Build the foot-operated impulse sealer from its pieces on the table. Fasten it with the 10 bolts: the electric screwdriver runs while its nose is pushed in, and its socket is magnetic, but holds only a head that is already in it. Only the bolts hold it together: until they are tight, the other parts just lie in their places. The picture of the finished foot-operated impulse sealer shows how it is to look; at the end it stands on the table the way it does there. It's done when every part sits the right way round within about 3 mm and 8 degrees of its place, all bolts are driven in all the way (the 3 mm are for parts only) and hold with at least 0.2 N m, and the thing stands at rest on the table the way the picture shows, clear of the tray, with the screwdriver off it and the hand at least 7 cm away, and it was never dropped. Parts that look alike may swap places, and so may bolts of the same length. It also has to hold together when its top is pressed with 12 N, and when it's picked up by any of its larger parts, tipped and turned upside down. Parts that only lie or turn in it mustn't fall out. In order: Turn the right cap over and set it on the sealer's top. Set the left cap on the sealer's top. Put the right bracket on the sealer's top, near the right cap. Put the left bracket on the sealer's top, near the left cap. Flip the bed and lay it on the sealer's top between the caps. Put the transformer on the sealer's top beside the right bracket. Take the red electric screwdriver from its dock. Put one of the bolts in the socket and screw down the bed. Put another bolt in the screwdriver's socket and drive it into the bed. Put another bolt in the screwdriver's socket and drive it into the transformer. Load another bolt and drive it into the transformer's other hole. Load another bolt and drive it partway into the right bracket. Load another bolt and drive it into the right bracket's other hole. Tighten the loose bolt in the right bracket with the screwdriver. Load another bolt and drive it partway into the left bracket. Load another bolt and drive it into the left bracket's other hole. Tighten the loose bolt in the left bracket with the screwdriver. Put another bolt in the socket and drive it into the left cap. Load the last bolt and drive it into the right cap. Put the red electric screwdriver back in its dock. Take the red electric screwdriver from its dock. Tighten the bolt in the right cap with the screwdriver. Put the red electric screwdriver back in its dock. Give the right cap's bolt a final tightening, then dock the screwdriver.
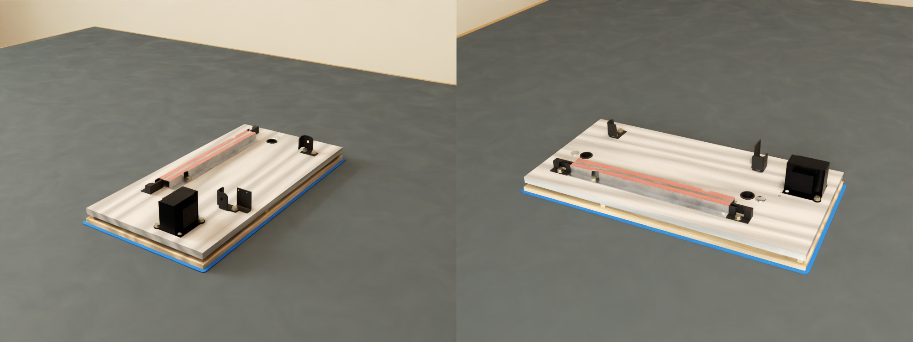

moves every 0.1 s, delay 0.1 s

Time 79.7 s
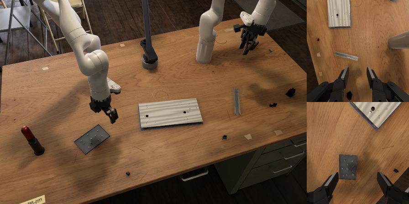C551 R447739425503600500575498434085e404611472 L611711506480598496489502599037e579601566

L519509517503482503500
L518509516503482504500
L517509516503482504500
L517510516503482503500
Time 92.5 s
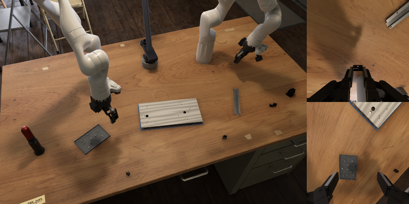C551 R447739425503600500576498435085e404611472 L613754533477596516422491438022e597610527

L459498471495518497500
L459498471495518498500
L459499472494518498500e475495512
L459500471494518499500
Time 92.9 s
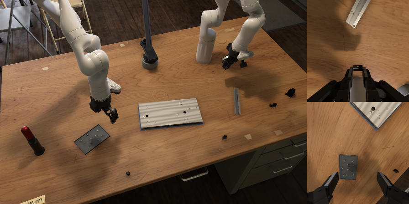C551 R447739425503600500576498435085e404611472 L596753522485598514408491462022e584606533

L459500470494518499500
L459501470494518499500
L460502470493518499500
L461501471493517500500
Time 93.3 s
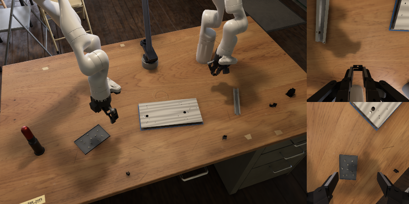C551 R447739425503600500576498435085e404611473 L579754510491599509401492490022e575605536

L461500472493517500500
L460501472493518501500
L459503473493518501500
L459504474494518501500
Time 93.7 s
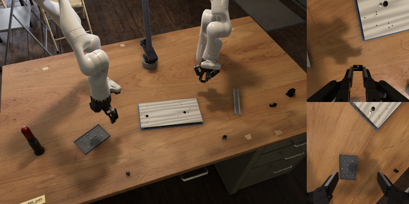C551 R447739425503600500576498435085e404611473 L562755499492600502402492517022e569606535

L460504473493518501500
L460505472493518502500
L460507472493517502500
L461508471493517502500
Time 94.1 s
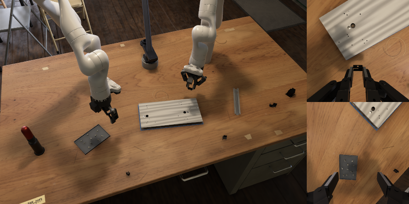C551 R447739425503600500576498435085e404611473 L545758488490599495410494543022e563608530

L462509472493518502500
L464509473494518503500
L465510474494517503500e491512479
L468511475494515503500
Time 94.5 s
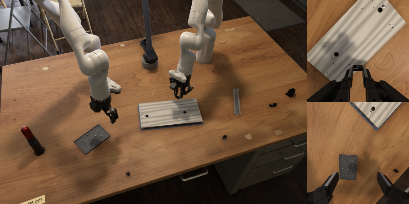C551 R447739425503600500576498435085e404611473 L529762476485598489425496566022e558612521

L472513479495514503500
L479512483496511503500
L486511488497508503500
L492508492497505502500
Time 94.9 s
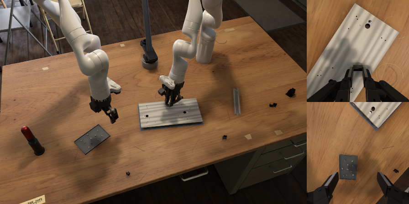C551 R447739425503600500576498435085e404611473 L518767468479597486438498579022e555618512

L496506496498503501500
L498503498
hold
hold
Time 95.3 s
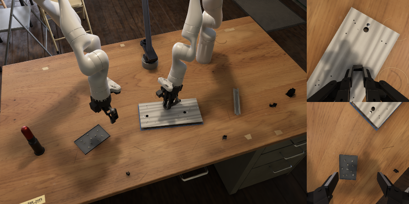C551 R447739425503600500576498435085e404611473 L516769467477596485442499581022e555620508

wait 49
L499501500
L498501499499501501500
L498502499
L499502499
